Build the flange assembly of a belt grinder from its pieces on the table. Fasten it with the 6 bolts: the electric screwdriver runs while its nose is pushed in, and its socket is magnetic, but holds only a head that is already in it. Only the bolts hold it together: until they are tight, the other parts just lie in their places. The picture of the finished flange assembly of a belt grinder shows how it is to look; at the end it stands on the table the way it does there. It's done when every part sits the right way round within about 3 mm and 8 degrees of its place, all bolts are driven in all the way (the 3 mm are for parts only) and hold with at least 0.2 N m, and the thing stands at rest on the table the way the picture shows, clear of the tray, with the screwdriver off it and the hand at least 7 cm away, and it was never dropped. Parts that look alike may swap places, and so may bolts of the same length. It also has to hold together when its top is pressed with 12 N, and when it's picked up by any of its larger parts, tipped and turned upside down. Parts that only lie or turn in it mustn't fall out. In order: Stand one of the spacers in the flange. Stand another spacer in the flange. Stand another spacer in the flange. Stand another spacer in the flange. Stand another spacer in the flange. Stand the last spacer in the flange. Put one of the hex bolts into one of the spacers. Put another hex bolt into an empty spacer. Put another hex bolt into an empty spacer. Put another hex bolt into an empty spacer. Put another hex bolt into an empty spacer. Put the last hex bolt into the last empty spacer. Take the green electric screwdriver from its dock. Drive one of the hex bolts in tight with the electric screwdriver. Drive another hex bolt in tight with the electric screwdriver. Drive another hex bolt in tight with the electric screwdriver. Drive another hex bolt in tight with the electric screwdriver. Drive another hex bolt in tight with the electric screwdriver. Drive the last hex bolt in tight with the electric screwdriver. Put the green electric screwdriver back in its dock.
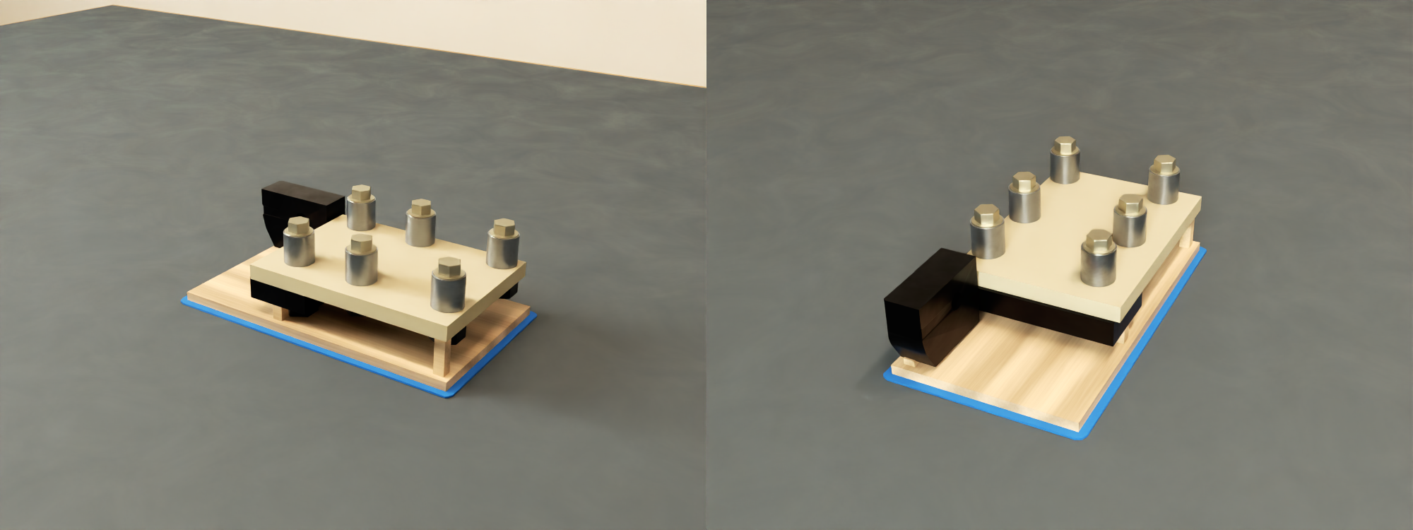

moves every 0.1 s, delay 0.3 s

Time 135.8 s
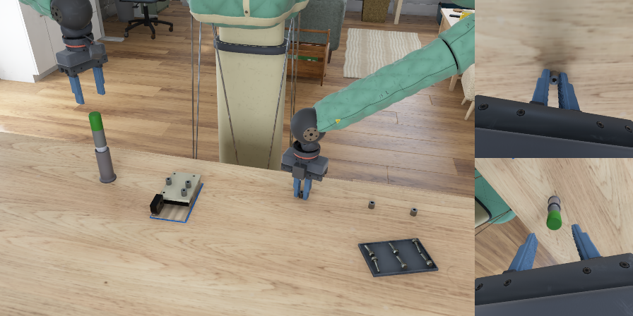C533 R407616495500600500443500418056e313529572 L543678473501600502588500453015e648554486

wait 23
L500496501
L500492501
L495486502
L489482503
L478476505
L467472506e479497481
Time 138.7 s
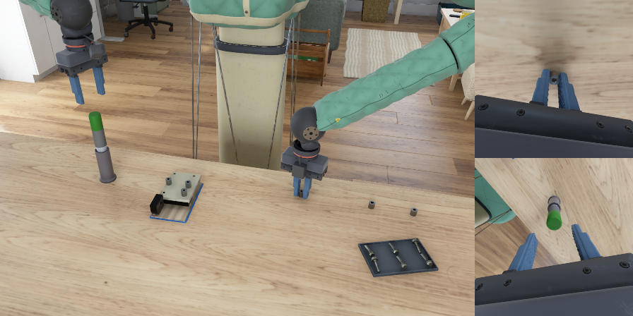C533 R407616495500600500443500418056e313529572 L543677473501600502588500453015e648554486

L458473507
L451478507
L448486508e455510472
L445492510
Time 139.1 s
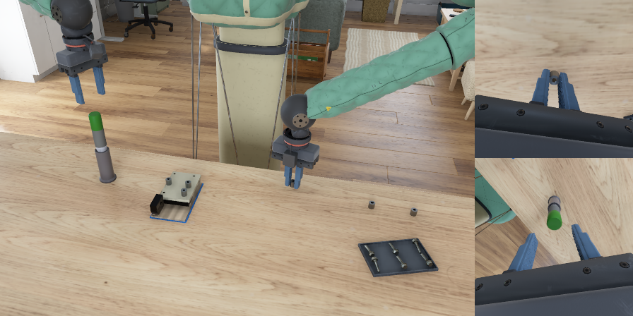C533 R407616496500600500443500418056e313529572 L535668474501600502588500453015e645552482

L446496511
L447498512499500501500e448516478
L445497512
L444497511
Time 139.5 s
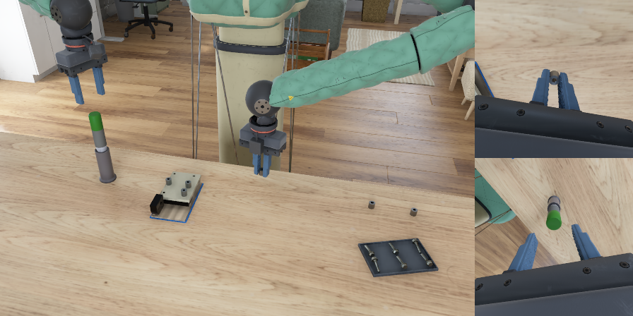C533 R407616495500600500443500418056e313529572 L513662477501600502588500453015e628556471

L447499509e445515485
L450501509
L457502507
L466503506e462510495
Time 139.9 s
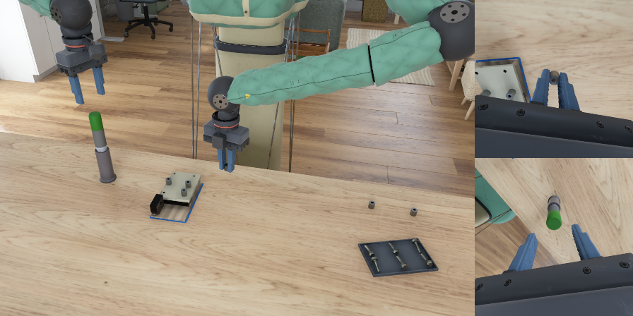C533 R407616496500600500443500418056e313529572 L490661481501600501588500453015e607563463

L480502504
L491501503
hold
hold
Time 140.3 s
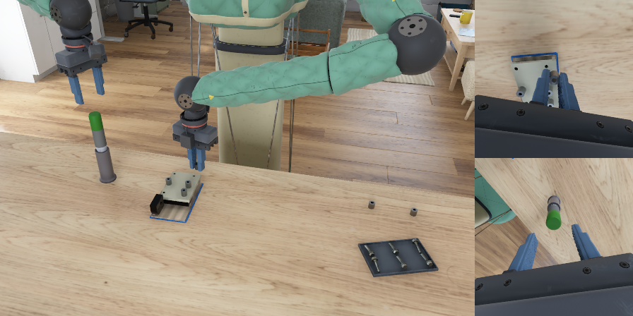C533 R407616495500600500443500418056e313529572 L471662484501600501588500453015e588568459

L501498500499500500500
hold
hold
hold
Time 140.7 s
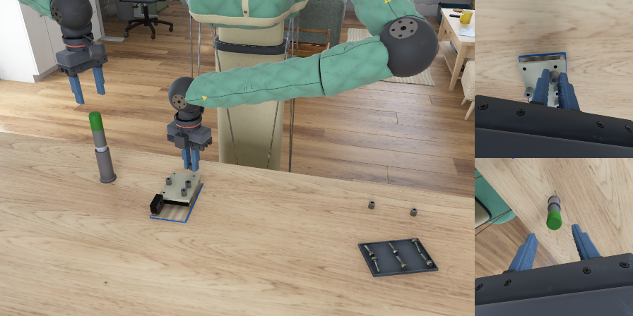C533 R407616496500600500443500418056e313529572 L469663484500600501588500453015e586568459

hold
hold
hold
hold
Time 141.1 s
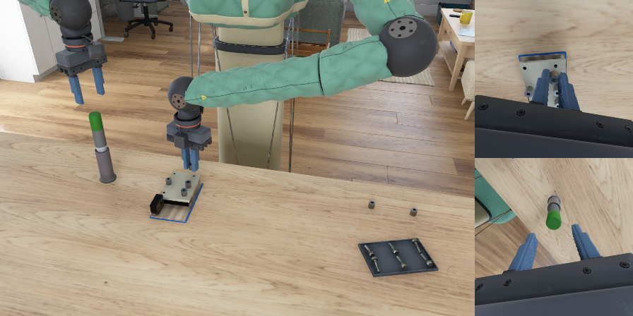C533 R407616496500600500443500418056e313529572 L469663484500600500588500453015e585568459

hold
L501499501
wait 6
L501500501
L502504502
L503509502
L503513502
L502514501
L502510501
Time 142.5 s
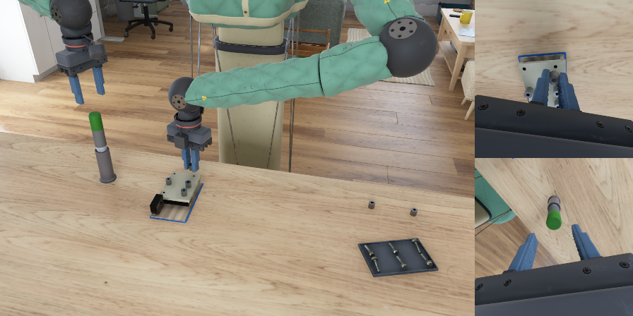C533 R407616496500600500443500418056e313529572 L469664484501600500588500453015e585569459

L501504501
L501500501500500500500
hold
hold
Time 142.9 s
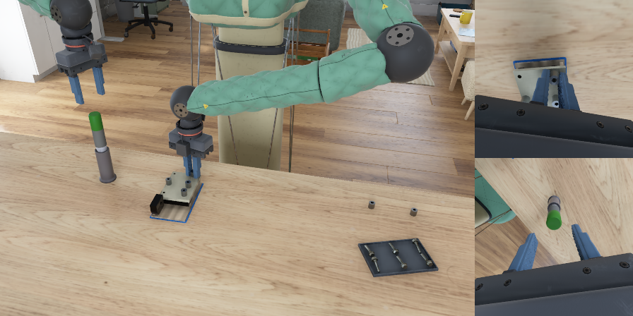C533 R407616496500600500443500418056e313529572 L469669485501600500588500453015e585572460

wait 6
L501500501500500500514
L501500501500500500510
hold
hold
hold
L501495501
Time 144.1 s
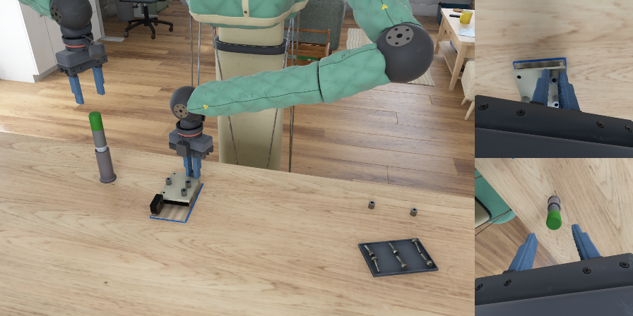C533 R407616496500600500443500418056e313529572 L469669485501600500588499453016e585572460

L502491502
L505485501
L509481500500500500515e507487497
L520480496
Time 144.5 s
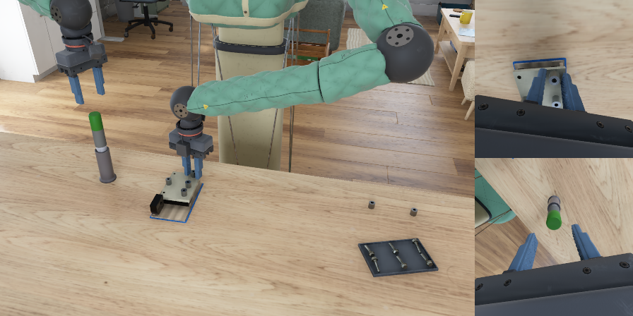C533 R407616495500600500443500418056e313529572 L469669485501600501588500453025e585572460

L533483493
L545488490e542484505
L553490489
L557493490e552482512
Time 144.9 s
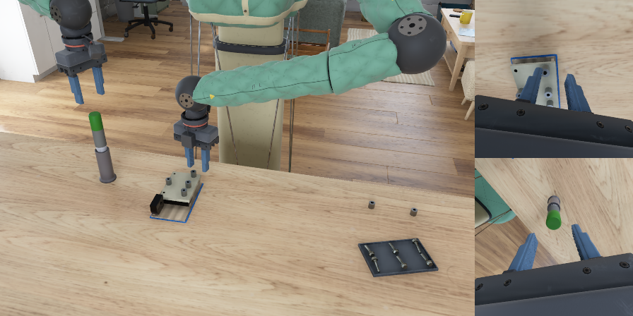C533 R407616495500600500443500418056e313528572 L475662484501600500588499453040e590567460

L556496490
L554497490
L555497490e548482520
L555498490
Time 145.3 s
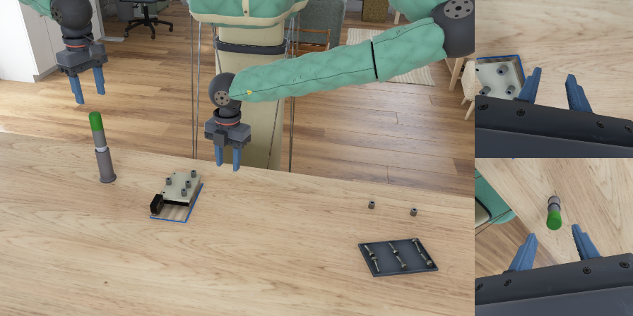C533 R407616496500600500443500418056e313529572 L496658480500600500588500453040e611560464

L555500490
L556502490e543484526
L555500489
L557498488501500500500
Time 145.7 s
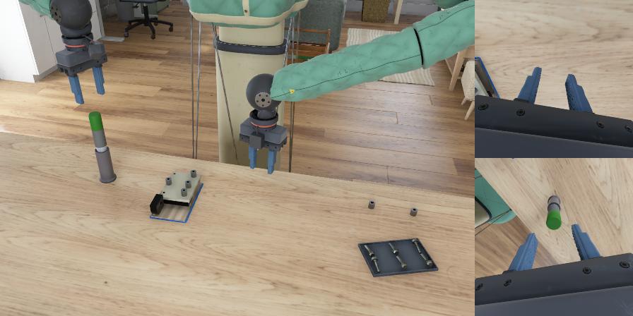C533 R407616496500600500443500418056e313528572 L519658475501600501588500453040e632553473

L559499489
L557499489e536483531
L555501491
L553504491
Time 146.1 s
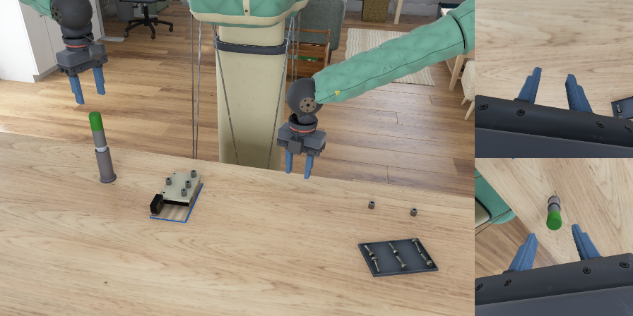C533 R407616495500600500443500418056e313528572 L542658471500600501588500453040e651546486

L554506490e524489528
L554508490
L551509490
L543509493
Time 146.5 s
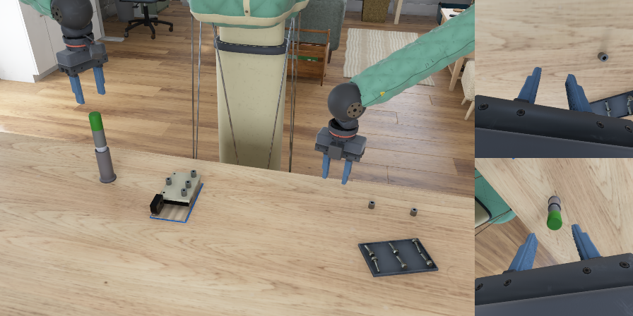C533 R407616495500600500443500418056e313529572 L565660467500600502588501453040e666540501

L531506495
L518503499
L509501501
L503500501
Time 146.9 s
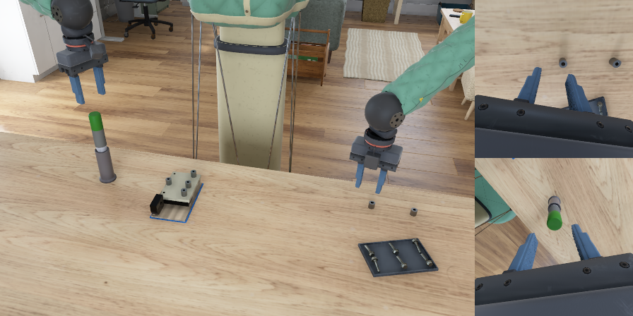C533 R407616495500600500443500418056e313529572 L585664463500600502588501453040e675536513

hold
hold
hold
hold
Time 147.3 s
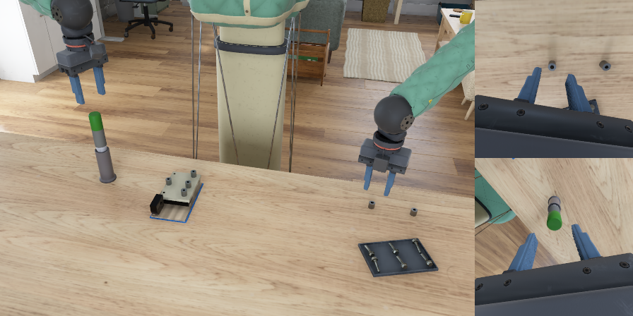C533 R407616495500600500443500418056e313529572 L589665463500600502588501453040e677535516

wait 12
L500499502499500500492
L499499502497500501500
L499501502494500503500
L499503501490500506500
L500504501487500508500
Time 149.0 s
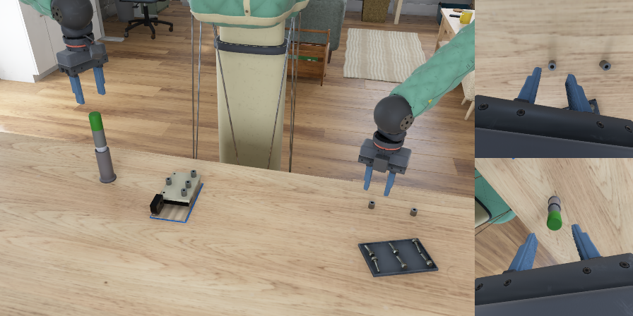C533 R407616495500600500443500418056e313529572 L589665463500600501588500453034e677535516

L499504502485500509500
L498504502484500509500
L498505501483500509500
L499505500483500509500
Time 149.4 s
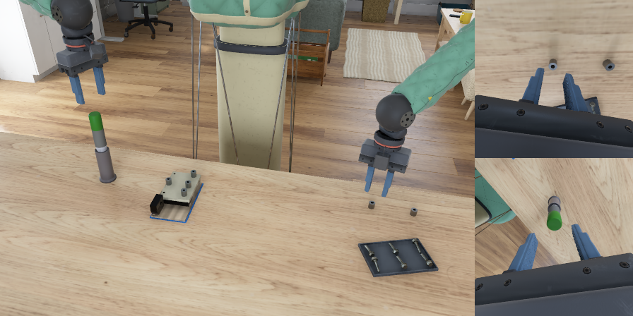C533 R407616495500600500443500418056e313529572 L589666463493599489588501453032e679535521

L499505501484500509500
L499506502484500509500
L499505502484500509500
L499505502485500508500e500510502
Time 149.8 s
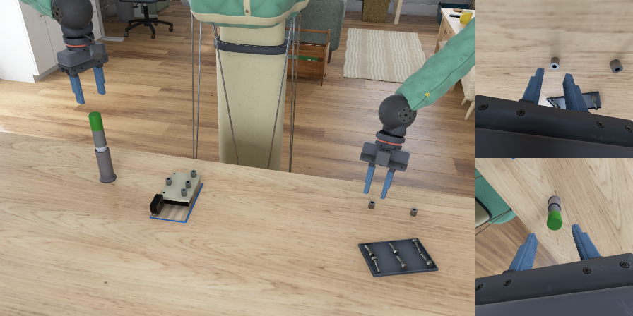C533 R407616495500600500443500418056e313529572 L588669463481592466588501453032e683536528

L499506501487500507500
L498505499489500506500
L499506501493500504500
L499507501
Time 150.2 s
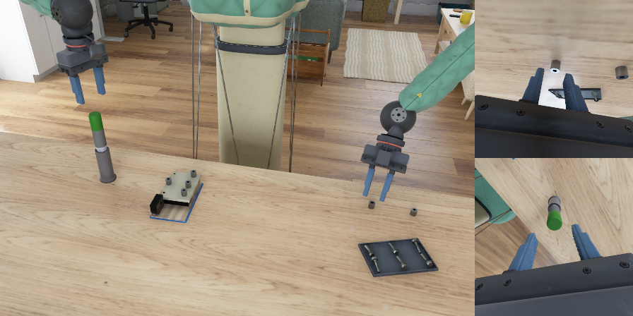C533 R407616495500600500443500418056e313529572 L588672464471580447588501453032e684539532

L500505500
L500503501
hold
hold
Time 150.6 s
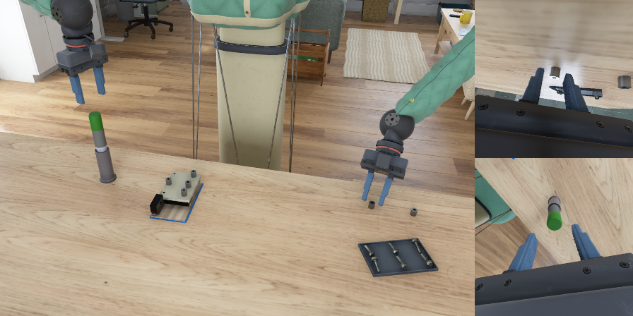C533 R407616495500600500443500418056e313529572 L588675464466572439588501453032e683543531

L500498501500500500493
hold
hold
L499499501499500500493
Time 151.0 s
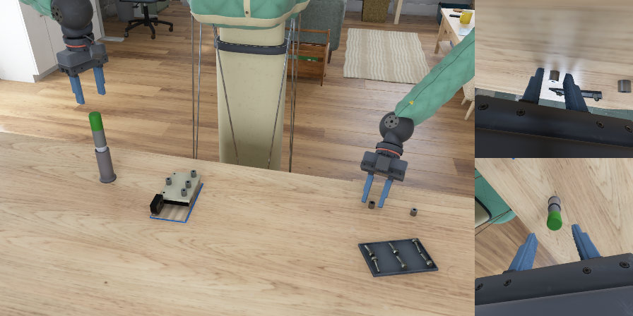C533 R407616495500600500443500418056e313529572 L588676464467572439588501453032e683543531

hold
L499498501500500500493
L500498501
L500498501500500500494
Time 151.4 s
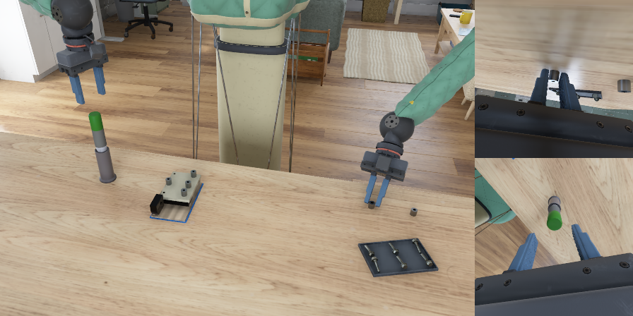C533 R407616495500600500443500418056e313529572 L588676464466572439588501453018e683543531

hold
hold
hold
hold
hold
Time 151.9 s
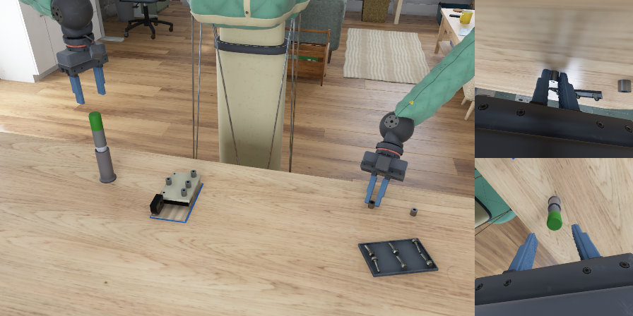C533 R407616495500600500443500418056e313529572 L588676464466572439588501453015e683543531

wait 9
L499497501
L499496501501500499500
L500494501504500498500
L500494501508500496500
L500494501511500493500
L499496501513500492500
L499497502515500491500
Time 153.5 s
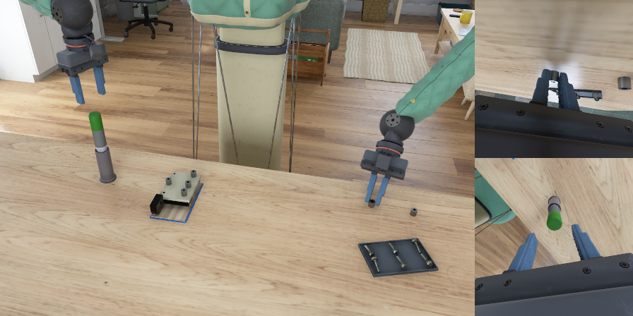C533 R407616495500600500443500418056e313529572 L588675464468575442588501453015e683542531

L499497502517500491500
L500497502518500490500
L500497501518500490500e487495473
L500498501517500490500
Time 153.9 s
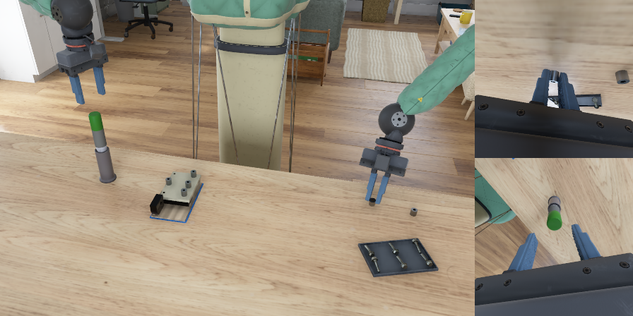C533 R407616495500600500443500418056e313529572 L588674463477588458588501453015e682539528

L499497501517500490500
L500498502518500490500
L500498501518500490500
L500499501517500490500
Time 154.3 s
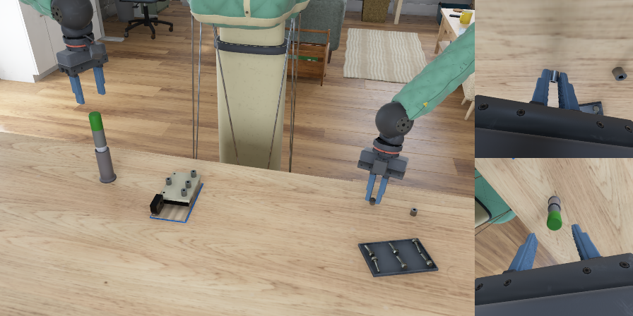C533 R407616495500600500443500418056e313529572 L588673463489598481588501453015e679537520

L500499501517500489500
L500499501518500489500
L499499500517500490500e472505465
L500500500517500490500
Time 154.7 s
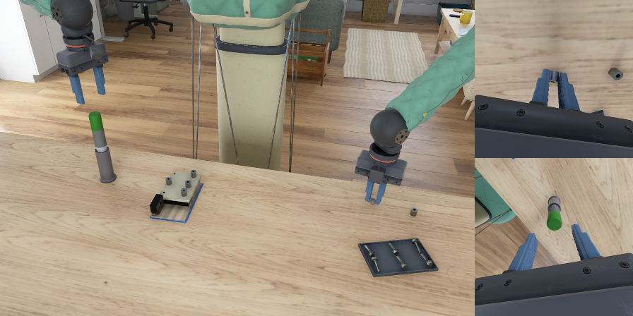C533 R407616495500600500443500418056e313529572 L588673463502600506588501453015e673537510

L500501501517500490500
L500501501517500490500
L499499501517500490500
L500499502517500490500e465511469
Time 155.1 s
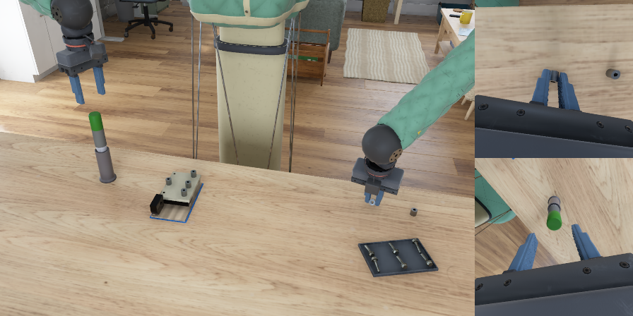C533 R407616495500600500443500418056e313529572 L588674463516594530588500453015e663538497

L501500502517500490500
L500501501515500491500
L500503501511500493500
L500503500507500496500
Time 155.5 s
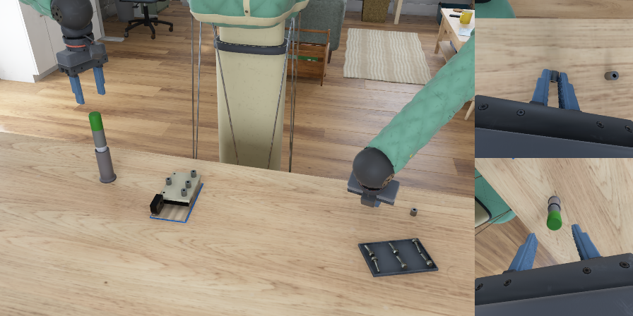C533 R407615495500600500443500418056e313529572 L588675463528581552588500453015e653542487

L500502501503500498500
L499501502
hold
hold
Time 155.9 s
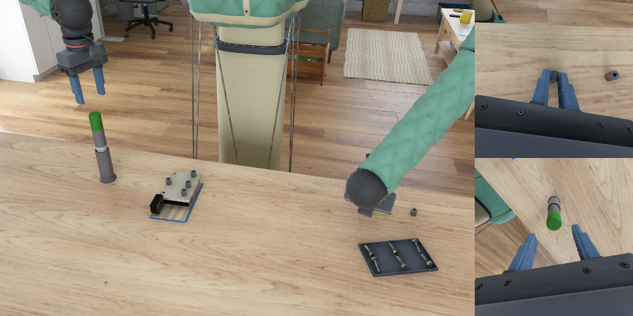C533 R407616495500600500443500418056e313528572 L588677463534570563588500453015e644546480

hold
hold
hold
L500499501500500500514
L500500501500500500511
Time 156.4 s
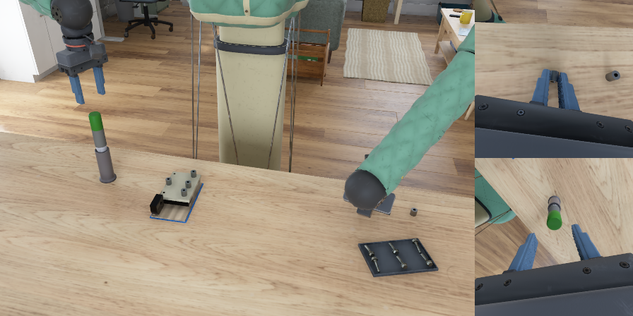C533 R407616495500600500443500418056e313528572 L588677463534569563588499453015e643547479

hold
hold
L500497500499500501500
L500495500
L500493501497500501500
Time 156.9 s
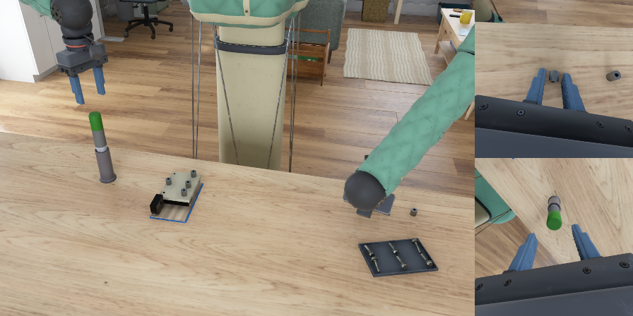C533 R407616495500600500443500418056e313528572 L588678463534569564588499453026e643547479

L500491503494500503500
L500489504491500505520
L501489503487500507500
L502490502485500509500
